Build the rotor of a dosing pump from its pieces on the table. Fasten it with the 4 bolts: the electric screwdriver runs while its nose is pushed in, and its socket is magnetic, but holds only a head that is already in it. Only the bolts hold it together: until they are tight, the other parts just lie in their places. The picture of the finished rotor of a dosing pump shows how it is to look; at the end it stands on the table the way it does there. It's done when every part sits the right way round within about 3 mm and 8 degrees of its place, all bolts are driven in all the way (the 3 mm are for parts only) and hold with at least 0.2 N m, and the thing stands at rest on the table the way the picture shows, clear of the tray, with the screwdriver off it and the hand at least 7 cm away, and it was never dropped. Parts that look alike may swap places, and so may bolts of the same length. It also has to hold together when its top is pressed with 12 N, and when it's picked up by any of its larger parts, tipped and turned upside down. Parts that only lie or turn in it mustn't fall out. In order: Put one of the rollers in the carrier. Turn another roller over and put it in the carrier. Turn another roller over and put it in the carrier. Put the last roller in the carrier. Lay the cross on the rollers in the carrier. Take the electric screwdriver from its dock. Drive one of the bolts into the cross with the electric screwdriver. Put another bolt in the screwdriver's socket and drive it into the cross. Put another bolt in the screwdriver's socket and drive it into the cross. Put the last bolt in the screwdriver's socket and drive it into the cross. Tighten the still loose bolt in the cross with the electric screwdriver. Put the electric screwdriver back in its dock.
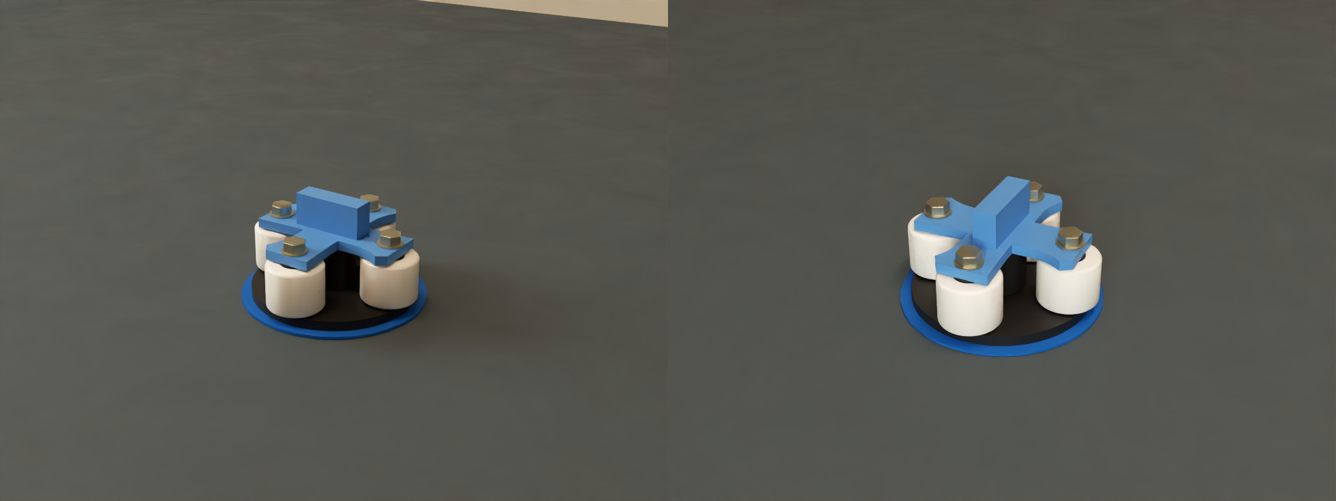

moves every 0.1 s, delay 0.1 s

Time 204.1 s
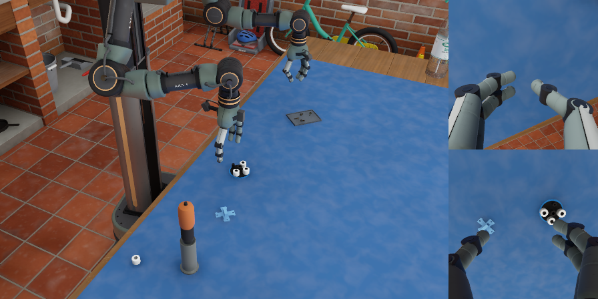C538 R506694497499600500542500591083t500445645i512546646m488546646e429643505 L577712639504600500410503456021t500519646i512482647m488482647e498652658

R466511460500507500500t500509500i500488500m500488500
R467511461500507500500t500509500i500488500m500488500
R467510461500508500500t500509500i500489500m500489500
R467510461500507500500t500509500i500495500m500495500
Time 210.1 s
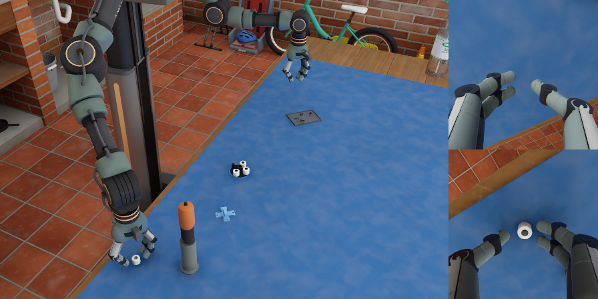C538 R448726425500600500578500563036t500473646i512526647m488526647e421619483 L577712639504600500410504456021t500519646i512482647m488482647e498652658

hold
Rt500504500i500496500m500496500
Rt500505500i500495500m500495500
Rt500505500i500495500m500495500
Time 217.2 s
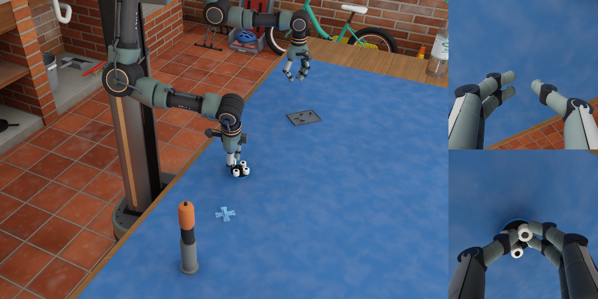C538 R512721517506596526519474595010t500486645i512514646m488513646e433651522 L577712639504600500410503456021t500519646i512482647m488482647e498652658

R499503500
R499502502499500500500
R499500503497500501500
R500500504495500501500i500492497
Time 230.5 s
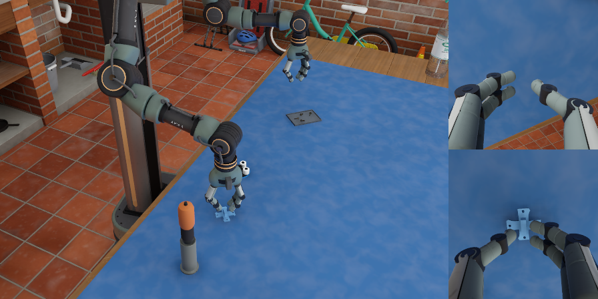C538 R506723467500600501597500523017t500482646i512517647m488516647e437640499 L577712639504600500410504456021t500519646i512482647m488482647e498652658

R500509502t500505500i500496500m500495500
R500505501t500506500i500495500
Ri500495500m500494500
Rt500506500i500494500m500494500
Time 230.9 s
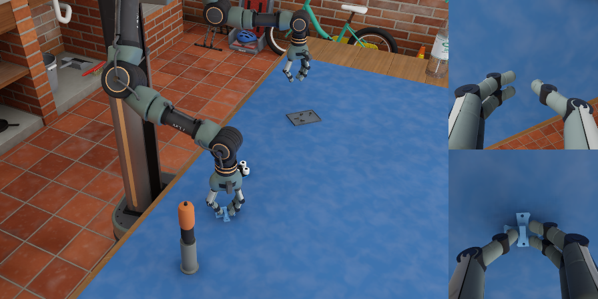C538 R506727468500600500597500524012t500485646i512514647m488514647e438642501 L577712639504600500410503456021t500519646i512482647m488482647e498652658

R499499501t500506500i500495500m500494500
Rt500501500i500494500m500497500
Rt500503498i500497498m500497498
Rt500504498m500497498
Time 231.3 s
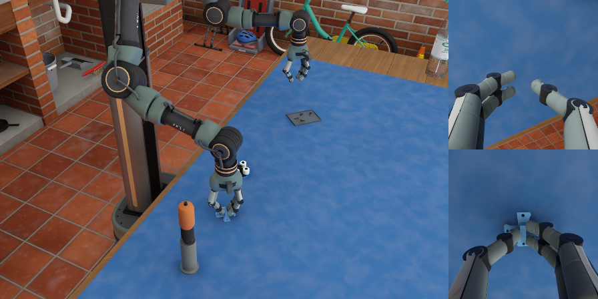C538 R506726468500600500597500524005t500489647i512511648m488510648e438642501 L577712639504600500410504456021t500519646i512482647m488482647e498652658

Ri500499498
Rt500504498
R499498501i500498499
R499497501i500497499
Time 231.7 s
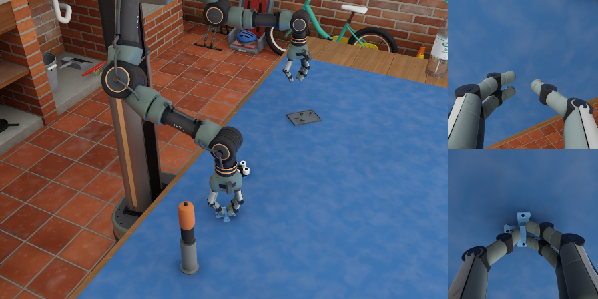C538 R506727468500600500597500524005t500489646i512511647m488510647e438642502 L577712639504600500410503456021t500519646i512482647m488482647e498652658

R499495500
R499490500
R499483503500499500500
R501478513500495500500
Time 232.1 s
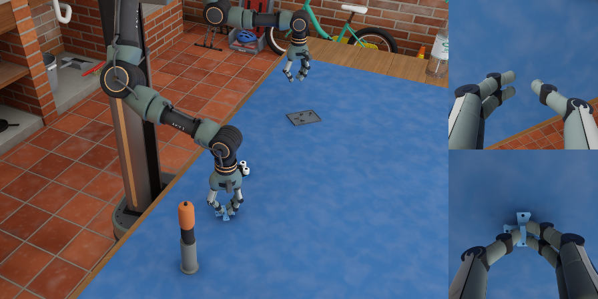C538 R506725468500600500597500524005t500489645i512511646m488510647e437641501 L577712639504600500410503456021t500519646i512482647m488482647e498652658

R504476524500489500500
R508482537500482500500
R511492546500477500500
R512498550500476500500
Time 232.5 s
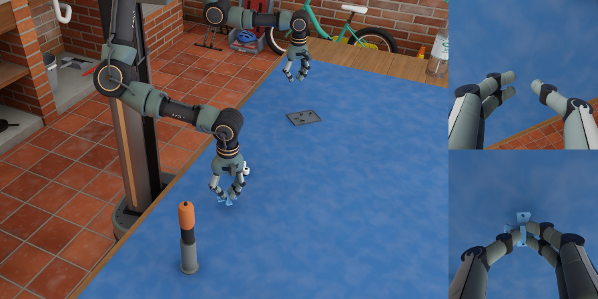C538 R508716477500600500592500538005t500489645i512511646m488510647e433641502 L577712639504600500410504456021t500519646i512482647m488482647e498652658

R512500552500475500500
R512500552501475500500
R513499550501475500500
R513499547500476500500
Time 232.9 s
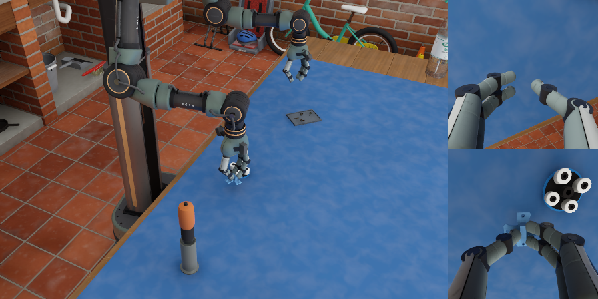C538 R513716498500600500573500568005t500489645i512511646m488510647e436650517 L577712639504600500410503456021t500519646i512482647m488482647e498652658

R511501544500478500500
R506506528500486500500
R502510513500494500500
R500508504
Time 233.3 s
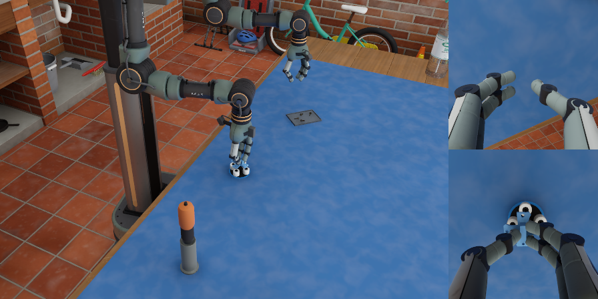C538 R518717515500600500550500587005t500489645i512511646m488510647e440654534 L577712640504600500410503456021t500519646i512482647m488482647e498652658

hold
hold
hold
hold
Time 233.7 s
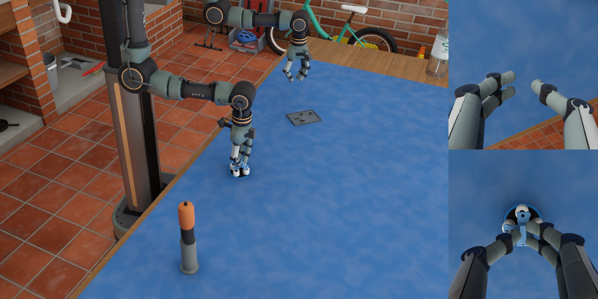C538 R518720516500600500549500587005t500489645i512511646m488510647e441654535 L577712639504600500410503456021t500519646i512482647m488482647e498652658

hold
hold
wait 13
Ri500498500
hold
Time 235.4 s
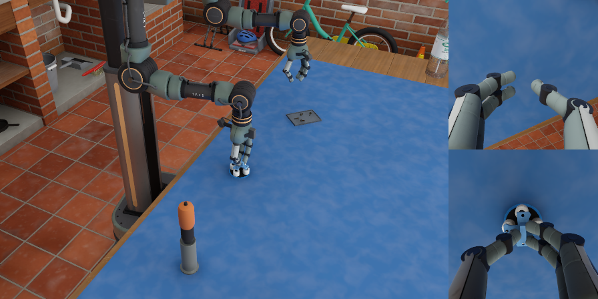C538 R518720516500600500549500587005t500489645i512511646m488510647e441654535 L577712639504600500410503456021t500519646i512482647m488482647e498652658

hold
Ri500497499m500496498
hold
hold
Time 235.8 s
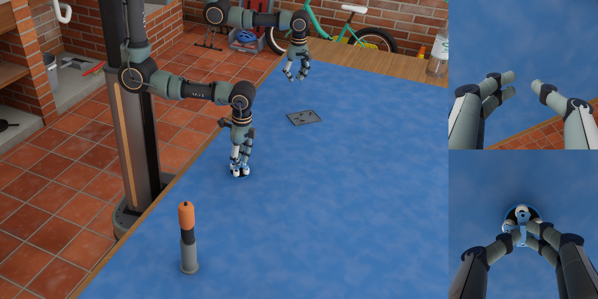C538 R518720516500600500549500587005t500489645i512511647m488510647e441654535 L577712639504600500410503456021t500519646i512482647m488482647e498652658

Rm500497499
hold
hold
hold
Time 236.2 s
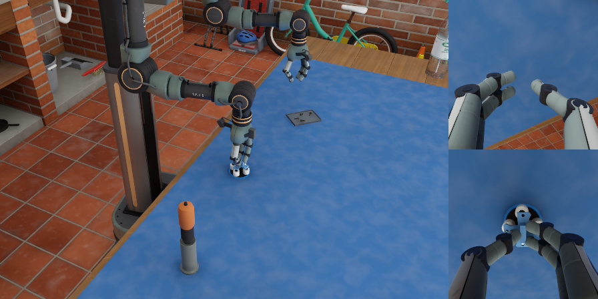C538 R518720516500600500549500587005t500489645i512511647m488510647e441654535 L577712639504600500410503456021t500519646i512482647m488482647e498652658

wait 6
R499500500500499500500
R498501500502496499500
R498502500503494499500
R498502499503495500500
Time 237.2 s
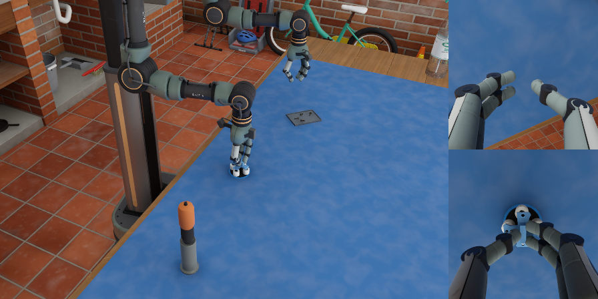C538 R518720516501600502547498588005t500489645i512511647m488510647e440654535 L577712639504600500410503456021t500519646i512482647m488482647e498652658

R499501500501498500500
R500501501
Rt500502499i500498499m500498499
Rt500501500i500499500m500499500
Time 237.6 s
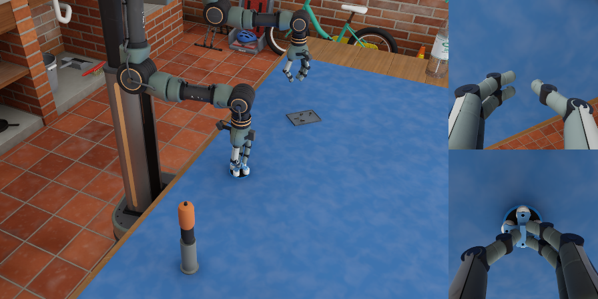C538 R518721516501600504543496590005t500489645i512511647m488510647e440654534 L577712639504600500410503456021t500519646i512482647m488482647e498652658

Rt500496500i500504500m500504500
Rt500494500i500506500m500507500
R499501500t500494500
hold
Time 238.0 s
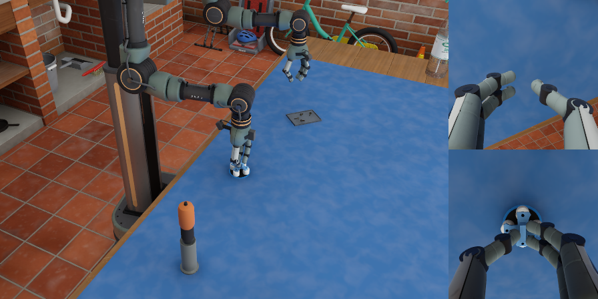C538 R518721516501600504543496590009t500487645i512513647m488512646e440654534 L577712639504600500410503456021t500519646i512482647m488482647e498652658

Ri500501500
hold
hold
hold
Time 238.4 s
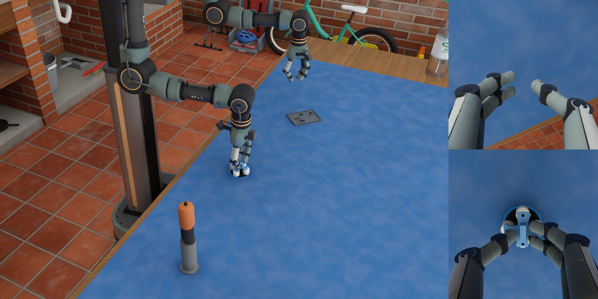C538 R518721516501600504543496590016t500483645i512516647m488516646e440654534 L577712639504600500410503456021t500519646i512482647m488482647e498652658

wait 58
R499498500
R499496501
R499492501
R499486500
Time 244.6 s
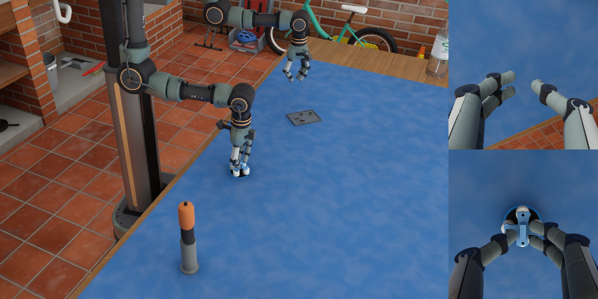C538 R518720516501600504543496590016t500483645i512516647m488516646e440654534 L577712639504600500410503456021t500519646i512482647m488482647e498652658

R499483500
R499481500
R499484500
R499491499
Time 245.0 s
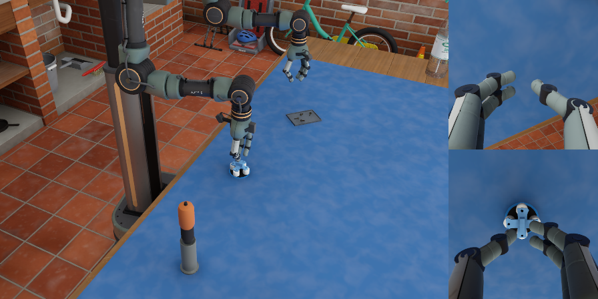C538 R518713516501600504543496590016t500483645i512516647m488516646e439654533 L577712639504600500410503456021t500519646i512482647m488482647e498652658

hold
R499499500
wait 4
B500500499
B500498490
B499494474
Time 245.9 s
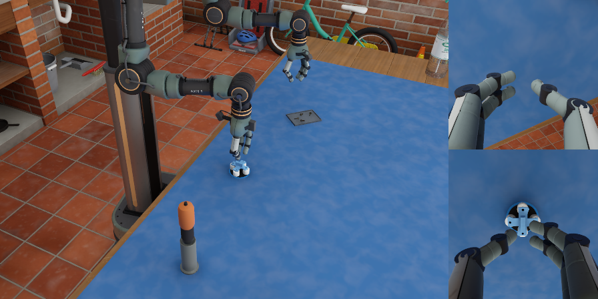C538 R518712516501600504543496590016t500483645i512516647m488516646e439654532 L577712639504600500410503456021t500519646i512482647m488482647e498652658

B499490457
B498487443
B498486436
B498486436
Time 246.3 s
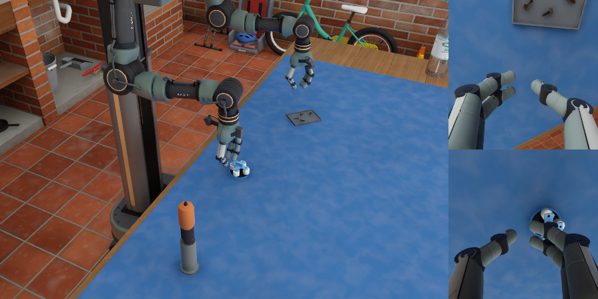C538 R506712505501600503553497585016t500483645i512516647m488516646e429654530 L578712621504600499406503467021t500519646i512482647m488482647e502652648

R499499501 B499488442
B499491456
B499494471
hold
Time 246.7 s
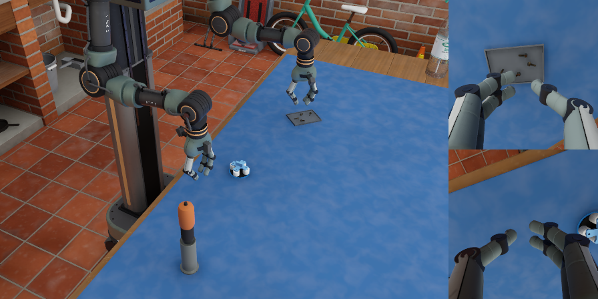C538 R485712490502600504566496575016t500483645i512516647m488516646e415654528 L576712593504600499402504483021t500519646i512482647m488482647e506652633

hold
hold
hold
hold
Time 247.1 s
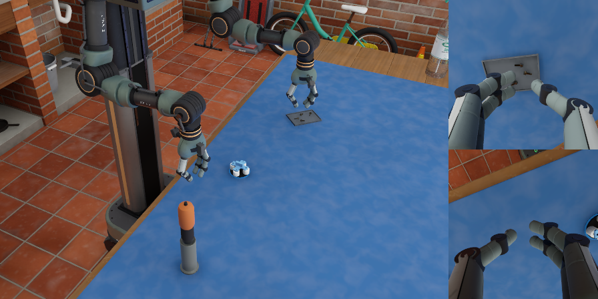C538 R483712489502600503568496574016t500483645i512516647m488516646e413654528 L576712590504600499401503485021t500519646i512482647m488482647e506652631

hold
hold
hold
hold
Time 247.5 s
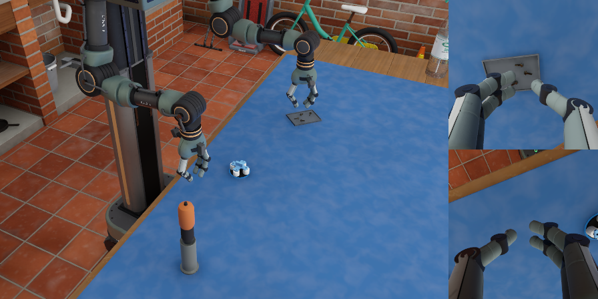C538 R483712489502600503568496574016t500483645i512516647m488516646e413654528 L576712590504600499401503485021t500519646i512482647m488482647e506652631

hold
hold
hold
hold
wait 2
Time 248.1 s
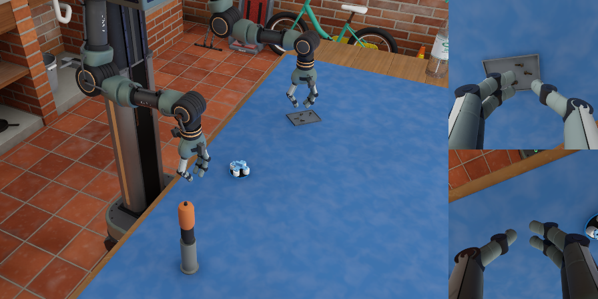C538 R483712489502600503568496574016t500483645i512516647m488516646e413654528 L576712590504600499401503485021t500519646i512482647m488482647e506652631

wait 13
R499496501 L499496501
R499488501e501489500 L499488501e501489500
R499480500e501479500 L499480501e501479499
R500476500e502473500 L500475500e501473499
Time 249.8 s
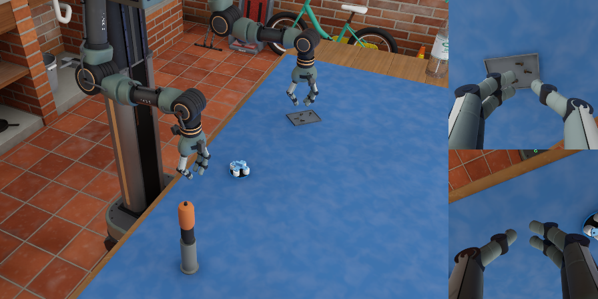C538 R483709489502600503568496574016t500483645i512516647m488516646e413653528 L576709590504600499401503485021t500519646i512482647m488482647e506651631

R499477501e502475500 L499477501e501474499
R500479501e501478500 L499479500e501478499
R499488501 L499488501
hold
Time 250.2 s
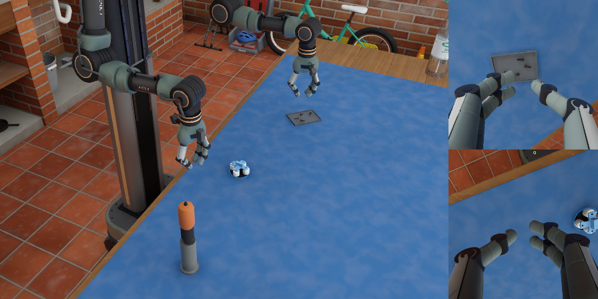C538 R483700490502600503568496574016t500483645i512516647m488516646e413642528 L576700590504600499401503485021t500519646i512482647m488482647e506640631

hold
R500498500
hold
hold
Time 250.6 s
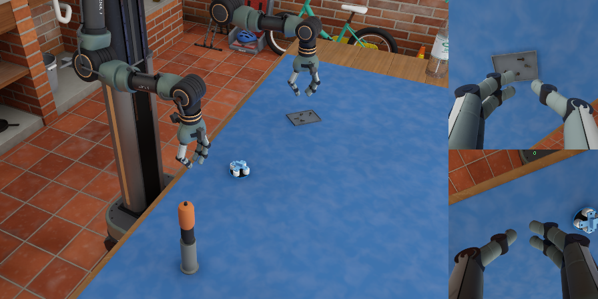C538 R483700489502600503568496574016t500483645i512516647m488516646e413642528 L576700590504600499401503485021t500519646i512482647m488482647e506640631

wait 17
Lt500501500i500499500m500499500
Lt500509503i500490503m500490503
Lt500524505i500472505m500472505
Lt500542503i500460502m500457502
Lt500544498i500459498m500458498
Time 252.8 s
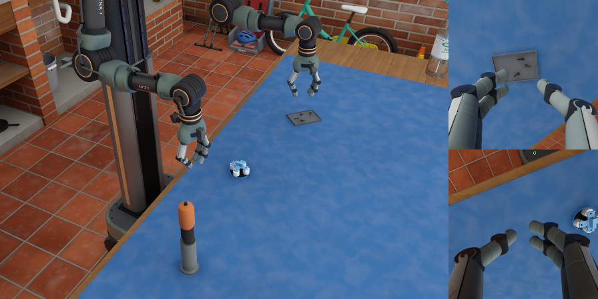C538 R483700489502600503568496574016t500483645i512516647m488516646e413642528 L576700590504600499401503485051t500534650i512466651m488466651e506640631

Li500470496m500469495
Lt500517496i500481496m500482496
Lt500509497
Lm500497499
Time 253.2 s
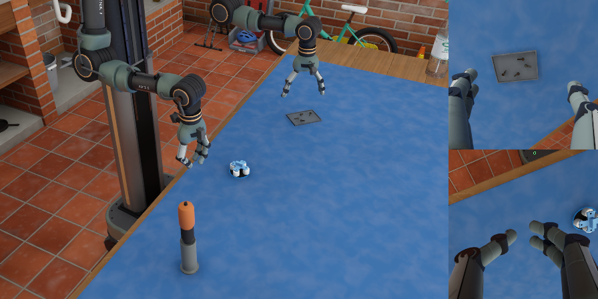C538 R483700489502600503568496574016t500483645i512516647m488516646e413642528 L576700590504600499401503485126t500572647i512429648m488428648e506640631

Li500498499
Lt500500499
hold
hold
hold
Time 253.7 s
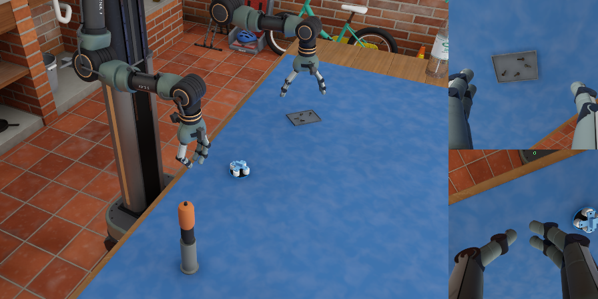C538 R483700489502600503568496574016t500483645i512516647m488516646e413642528 L576700590504600499401503485126t500575645i512426646m488426647e506640631

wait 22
R499498499500502500500t500495500i500505500m500505500 L499500500500499500500t500495501i500505500m500504500
R499493493500509500500t500487500i500513500m500513500 L499502500500493500500t500487500i500512500m500512499
R499485486500518500500t500479500i500521500m500521500 L498505500500486500500t500487500i500512500
R500477480500528501500t500482500i500519500m500519500 L497508501499480500500t500490500i500511500m500510499
R500472475500535501500 L497511501499477500500t500493500i500511500m500511500
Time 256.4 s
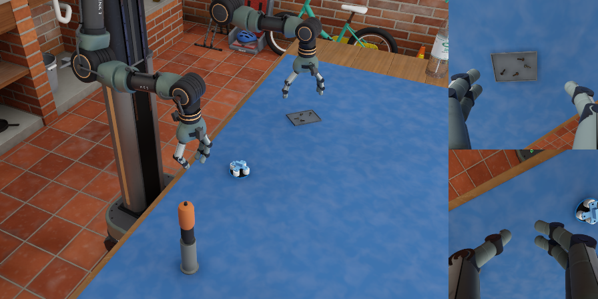C538 R483697486502600503577497564038t500472645i512527647m488526647e412641525 L576701590504600499403503475110t500564646i512437647m488437647e506640631

R499470472500539501500 L497513501500474500500t500495500i500512500m500513500
R498470470500540501500 L497514501500472500500t500495500i500511500m500513500
R498471471500540501500 L497514501499470500500t500494500i500511498m500512498
R498470471500540501500 L497514501499469500500t500493500i500512493m500512492
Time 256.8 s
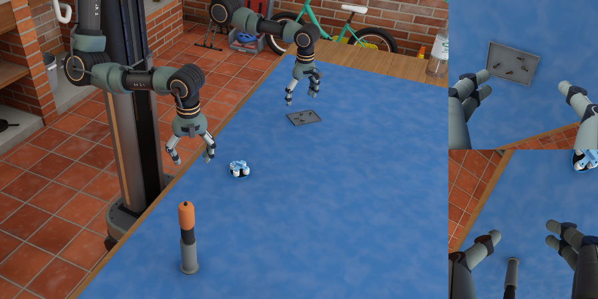C538 R483685475502600502599498515061t500461645i512539647m488539646e412637511 L575706590503600500419503441090t500557646i512450647m488450646e505640631

R499471471500540500500 L497514501499469500500t500492500i500512488m500513487
R500470469500541500500 L497515502499469500500t500491498i500513486m500512486
R500471468500540501500 L497514501499469501500t500491495i500511490m500511491
R500471465500540501500 L497514501499468501500t500491491i500511495m500510496
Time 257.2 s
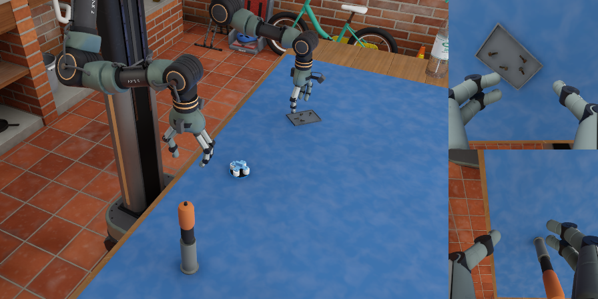C538 R483673462502600501591499459061t500460645i512539647m488539646e412631498 L573713590503600501453502412065t500548645i512466636m488467635e506640630

R500474463500536501500 L498514500499469500500t500490488i500510498m500510499
R499477459499531501500 L497514501500469500500t500488489i500513500m500512500
R499485457499522501500 L497514500500470500500t500490492i500512500m500511500
R499493457500513500500 L497513500499470500500t500492496i500505500m500505500
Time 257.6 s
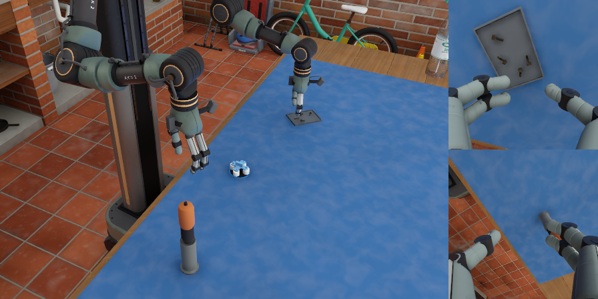C538 R483662446500600501558500419061t500460645i512539647m488539646e417623486 L572719590502600501496501400039t500534633i512478631m488479631e507639629

R500503458500506500500 L497513501499472500500t500494499i500504500m500504500
R500511461 L497511502499475500500t500495500
R500514469 L498510502500478500500t500493500i500502500
R499513478 L498508502500482500500t500493500
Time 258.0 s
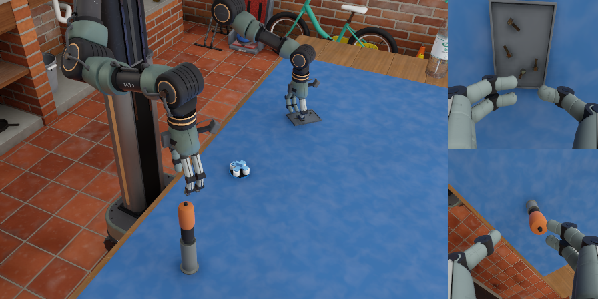C538 R483663428500600502547501412061t500460645i512539647m488539646e425618480 L572725590501600501536500407023t500525630i512485631m488485631e508639628

R499508490 L499504501500490500500t500493500
Lt500494500
Lt500500499m500501500
R500498502 L499499502t500499499i500502499m500503499
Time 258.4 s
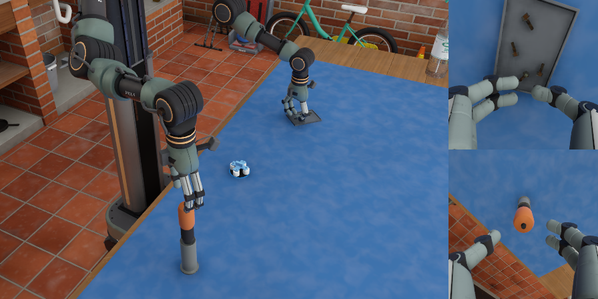C538 R482667421500600501548501412061t500460645i512539647m488539646e428616479 L571727590501600501551501414015t500518630i512486631m488486631e508639628

Lt500497498i500504498m500504498
Lt500495498i500505498m500504498
Lt500498501i500499501m500498501
Li500497501m500497501
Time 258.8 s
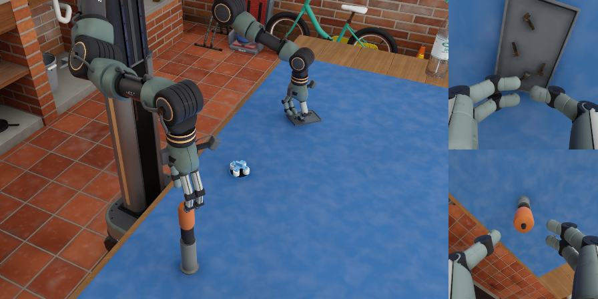C538 R483667421500600501548501412061t500460645i512539647m488539646e428616479 L571727590501600501551501414009t500515628i512489629m488489629e508639628

hold
hold
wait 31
R499499501
R499504501 L500501501499501500500
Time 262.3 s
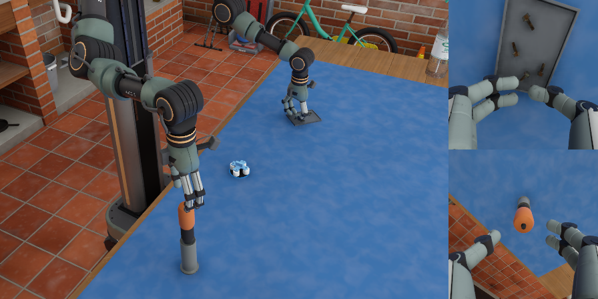C538 R483667421500600501548500412061t500460645i512539647m488539646e428616479 L571727590501600501551501414011t500515630i512486631m488486630e508639628

R498511501499500500500 L500504502499503500500
R497521502 L501506503500505500500
R497530502 L500506502500505500500
R498536502 L500506501499505500500
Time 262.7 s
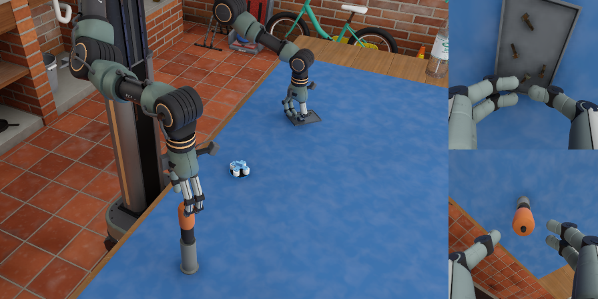C538 R482672421500600500548500412061t500460645i512539647m488539646e428618481 L571729590501600501547500412011t500515630i512486631m488486630e509638628

R500538502499500499500 L499506501499505500500t500498500i500502500m500502500
R501535503 L499504501500504500500t500494500i500505500m500505500
R500531503t500502500i500498500m500498500 Lm500504501
R501522501t500505500i500495500m500495500 Li500505500m500503502
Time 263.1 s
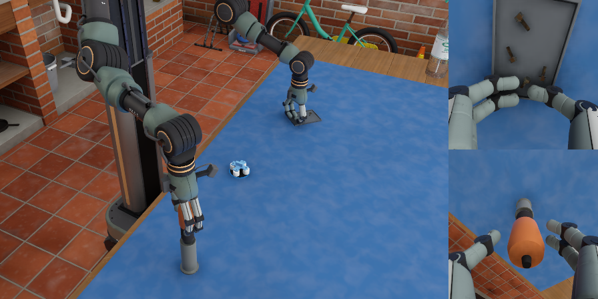C538 R482688422501600500548500412061t500460645i512539647m488539646e432620484 L571731591500600500541500409008t500513630i512488631m488488629e510638627

R500516501 Lt500496500i500505500m500503502
R500511501t500505500i500495500m500495500 Lt500496500i500505500
R499510501t500505500i500495500m500495500 Lm500502502
R499506501 Lm500502502
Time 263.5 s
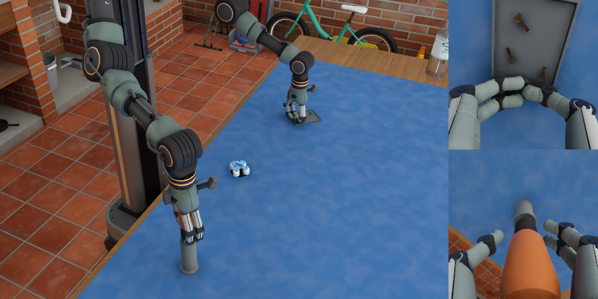C538 R482696422501600500548499412052t500465645i512534647m488534646e435621485 L572731591500600500541500409000t500507630i512494631m488493628e510638627

Rt500512497i500490498m500491498 Lt500498498i500503498m500500501
Rt500518495i500486497m500486497
Rt500498500i500501500m500501500 Lt500497498i500504498m500499501
Rt500492502 L499499499
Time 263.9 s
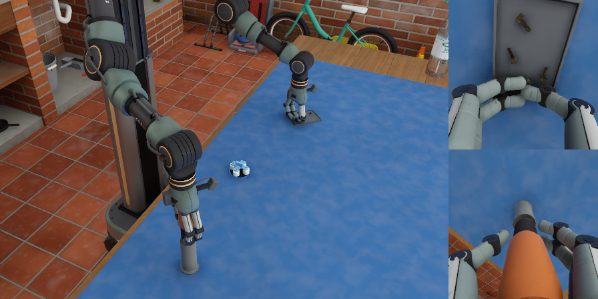C538 R482697422501600499548498412032t500476643i512525645m488526645e435620485 L572731591500600500541500409000t500506629i512495631m488495628e511638627

Rt500488503i500508502 L499495500i500503499
Rt500495502m500503501 L499493500m500500501
Ri500501500 L499491499
L499491499
